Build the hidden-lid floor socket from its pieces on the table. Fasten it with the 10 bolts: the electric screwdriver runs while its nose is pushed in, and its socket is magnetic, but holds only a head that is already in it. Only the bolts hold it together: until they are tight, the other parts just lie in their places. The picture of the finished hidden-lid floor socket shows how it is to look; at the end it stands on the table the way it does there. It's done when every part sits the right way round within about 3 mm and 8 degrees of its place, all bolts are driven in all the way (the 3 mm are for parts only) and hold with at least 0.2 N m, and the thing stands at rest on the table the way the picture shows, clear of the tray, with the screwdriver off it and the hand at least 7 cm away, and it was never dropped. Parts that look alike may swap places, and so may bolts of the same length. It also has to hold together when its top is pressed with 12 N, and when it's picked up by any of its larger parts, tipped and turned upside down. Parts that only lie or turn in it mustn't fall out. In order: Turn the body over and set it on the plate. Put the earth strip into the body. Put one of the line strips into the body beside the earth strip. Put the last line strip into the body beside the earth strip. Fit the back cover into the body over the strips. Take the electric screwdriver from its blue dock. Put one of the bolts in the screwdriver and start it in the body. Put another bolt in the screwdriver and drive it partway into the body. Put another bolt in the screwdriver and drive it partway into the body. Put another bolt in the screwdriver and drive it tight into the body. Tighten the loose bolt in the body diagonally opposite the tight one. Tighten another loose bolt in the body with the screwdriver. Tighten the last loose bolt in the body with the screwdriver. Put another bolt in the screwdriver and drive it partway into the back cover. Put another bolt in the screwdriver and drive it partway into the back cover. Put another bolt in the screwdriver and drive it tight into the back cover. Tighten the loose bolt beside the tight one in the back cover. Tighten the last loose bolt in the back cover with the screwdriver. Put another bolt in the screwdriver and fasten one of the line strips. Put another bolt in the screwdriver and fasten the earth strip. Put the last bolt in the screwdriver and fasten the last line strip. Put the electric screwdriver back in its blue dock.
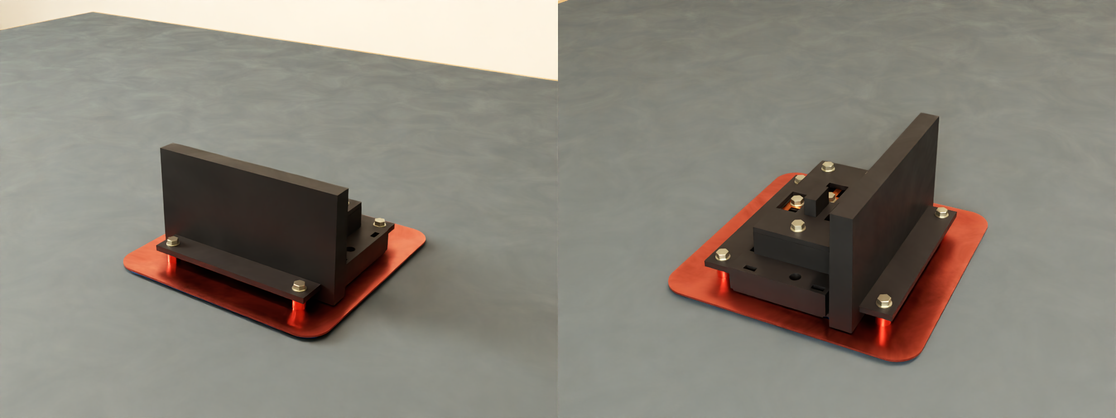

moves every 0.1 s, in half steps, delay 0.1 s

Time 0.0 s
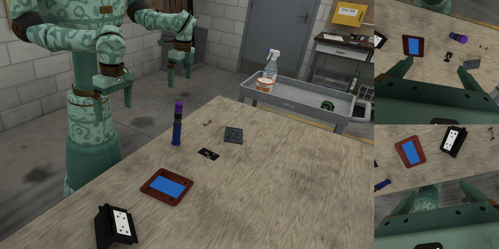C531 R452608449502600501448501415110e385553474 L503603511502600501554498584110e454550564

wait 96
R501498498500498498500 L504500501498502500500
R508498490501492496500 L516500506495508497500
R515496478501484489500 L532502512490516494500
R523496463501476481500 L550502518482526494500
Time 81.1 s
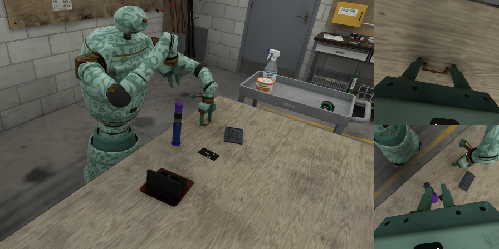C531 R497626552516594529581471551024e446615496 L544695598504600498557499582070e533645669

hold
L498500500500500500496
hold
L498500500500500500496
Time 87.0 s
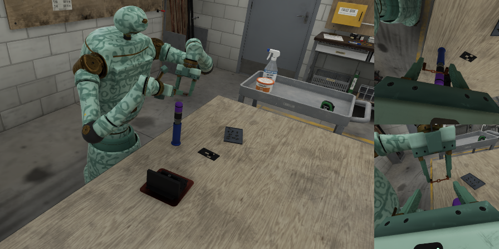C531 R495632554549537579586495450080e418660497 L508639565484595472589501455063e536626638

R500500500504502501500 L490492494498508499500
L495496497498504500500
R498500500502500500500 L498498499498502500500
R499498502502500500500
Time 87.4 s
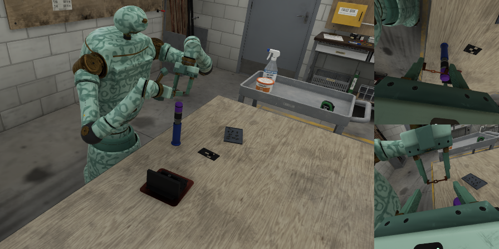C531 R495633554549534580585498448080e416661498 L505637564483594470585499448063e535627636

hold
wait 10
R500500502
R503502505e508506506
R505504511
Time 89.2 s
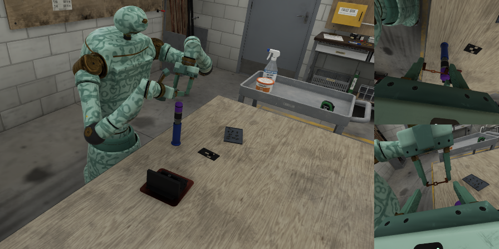C531 R497634558549533580586498448080e419663501 L505637563483594470585499447063e535627636

R514506521
R508504514
R504504509
R501502506
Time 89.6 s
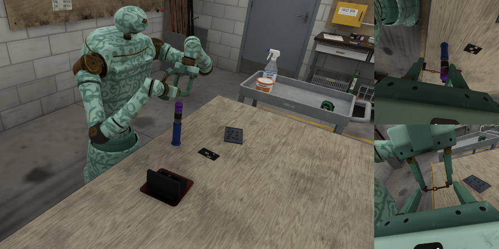C531 R500635562550534580585498448080e423664503 L505637564483594470585499447063e535627636

hold
hold
R498500500500500500496
hold
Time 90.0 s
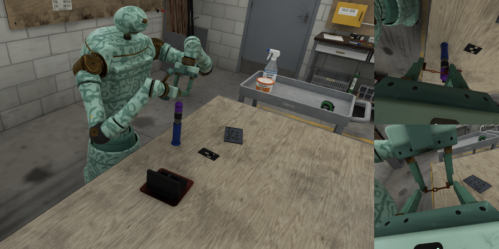C531 R501636563550534580585498448080e423664503 L505637563483594470585499447063e535627636

R498498500500500500496
hold
R500498500500500500496
hold
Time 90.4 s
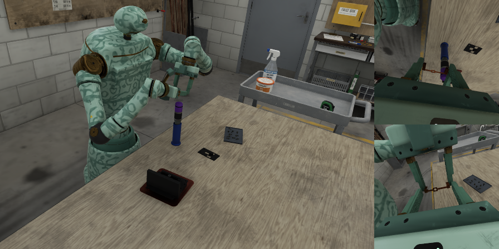C531 R501636563550534580585498448068e423664503 L505637563483594470585499447063e535627636

R498500500500500500496
hold
R500498500500500500496
R500498502
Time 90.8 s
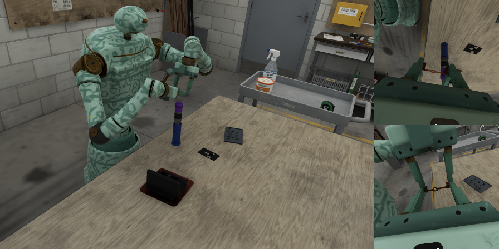C531 R501636563550534580585498447063e423664503 L505637563483594470585499447063e535627636

L498500500
hold
R498498500500500500496
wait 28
L500500500500500500517
hold
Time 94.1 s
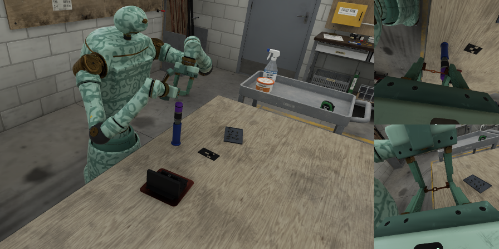C531 R501636563550535580585498448063e423664503 L505637563483594469585499447063e535627636

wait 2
L498498500
hold
R497498497
R494496491 L499496502
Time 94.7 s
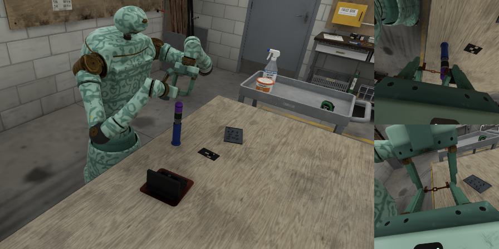C531 R501636563550534580585498448063e423664503 L505637563483594470585499447080e535627635

R492490484498500500500e496492493
R493482473495500503500 L500496502
R495472456487500507500 L500494502
R498466436480498511500 L500492502
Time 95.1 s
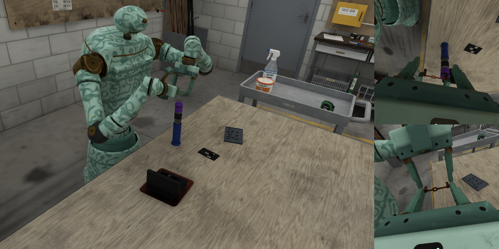C531 R499633558549538579585499448063e422661501 L505636564483594469585499447080e535627636

R501464423477498514500 L500492502
R501470415473498515500 L501490504
R498482414471500516500 L501490504
R498494414469500516500e502432475 L501490504
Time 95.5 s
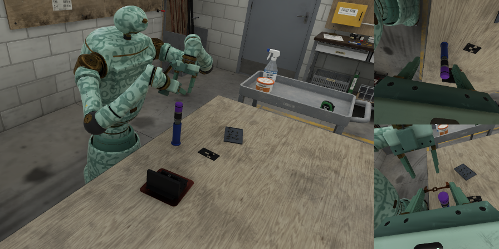C531 R499627543544553572586498449063e424644490 L506635564483594469585499447080e536625636

R498506412469498516500 L501488504
R497516410470498518500 L501488504
R496522406470500518500 L499488504
R498528405469500516500 L499486504
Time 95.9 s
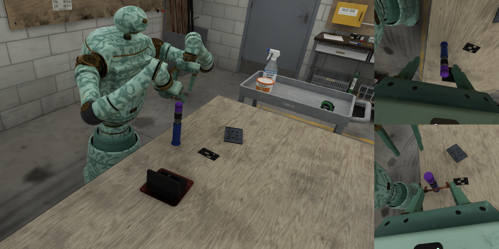C531 R499628520534575557587498451063e423630485 L506632565483594469585499447080e536623636

R499534407469498516500 L501486506
R499540409470498518500 L503486505
R499548409470498518500 L501488504
R500556411470498518500 L501490504
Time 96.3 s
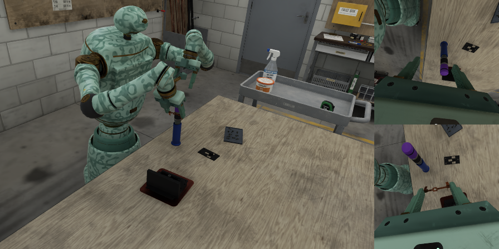C531 R498636499523589539588499453063e424622484 L506630566483594469585499448080e537620637

R499566409470498518500 L501490504
R499576409469498516500 L501490504
R499588409469498516500 L501490504
R501598415471498516500 L500492502
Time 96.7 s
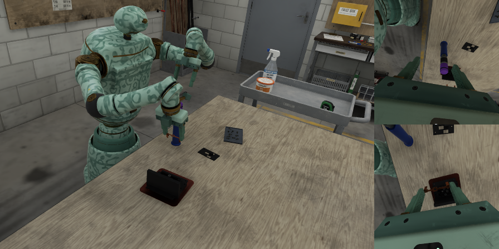C531 R498651479510598520589500454063e429622486 L507628566483594469585499447080e537618638

R502602427475498515500 L500494502
R503594448480498511500 L500494502
R500582469485500506500 L501494504
R501562487 L499494502
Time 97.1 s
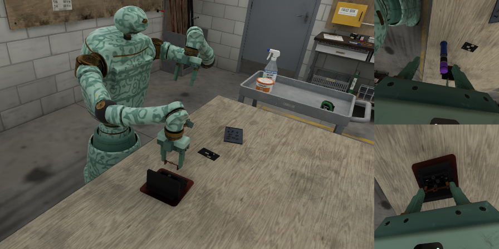C531 R498671464499600505589503455063e435630491 L507626567482594470585499447080e537617638

R500546498496500499500
R500528502 L499496502
R500514500
R500506500
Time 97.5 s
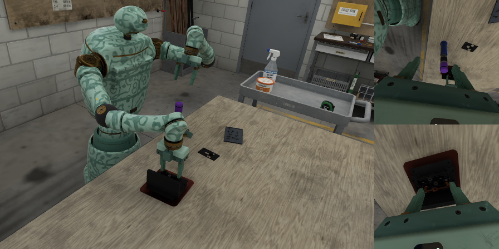C531 R498679463499600502589501455063e435635492 L507626567483594470585499447080e537616638

R500504502
R500502500
R498502500 L500498500
hold
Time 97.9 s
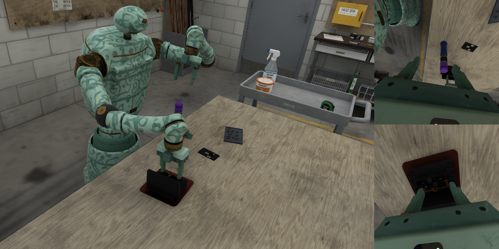C531 R498680463500600502589501455063e435636492 L507626567483594469585499447080e537616639

hold
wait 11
R500502500
R500506498500498500500
R500508500
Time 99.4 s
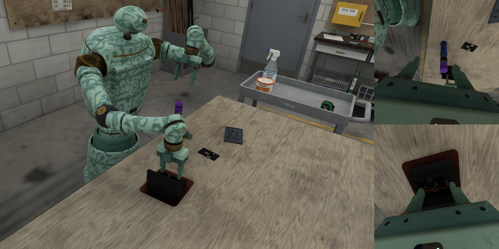C531 R498681463500600502589501455063e435636492 L507626567483594469585499447080e537616639

R500508500
R500508500
R500508500
R499510502
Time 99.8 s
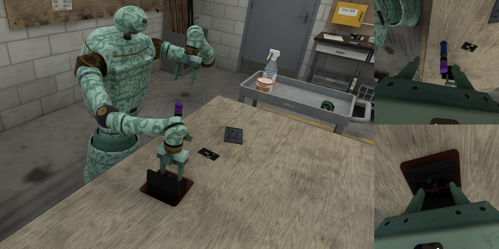C531 R498683463499600502590501456063e435637493 L507626567483594469585499447080e537616639

R499510502
R500508500
R500508500
R498506500
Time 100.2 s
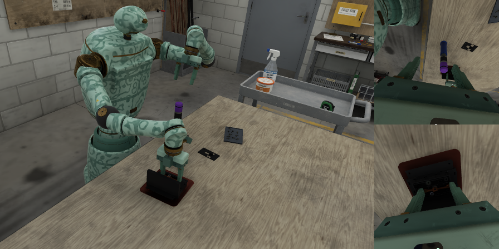C531 R499685463499600502590501456063e435638493 L507626567483594469585499447080e537616639

R498504500
hold
hold
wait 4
R498498500500500500514
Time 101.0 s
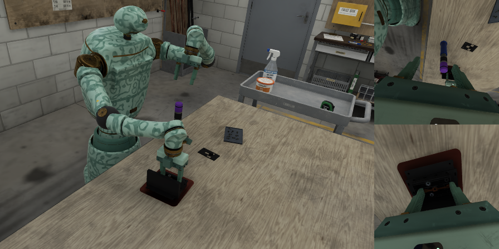C531 R498686463499600502590501456063e435638493 L507626567483594469585499447080e537616639

R498498500500500500508
R500498502500500500496
hold
hold
